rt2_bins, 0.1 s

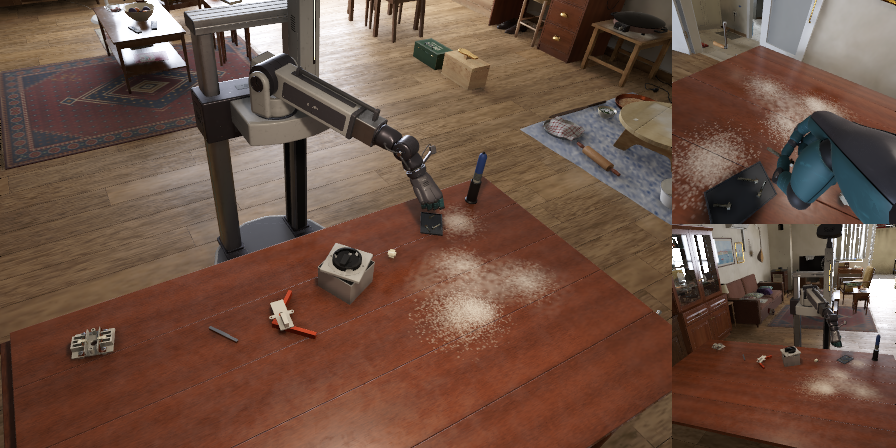R 611 328 886, -8 35 -94, 99 -4 -10, 0, tips 19 41 104, 20 54 103, 7 33 75, -8 29 68, -17 31 60. Base. Camera 1560 -610 1919, -65 38 -66, 48 88 3

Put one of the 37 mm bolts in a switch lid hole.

0 129 127 131 130 129 127 255 128 128 128 128 128 128 128 128 128 128 128 128 128 128 128 128 128 128
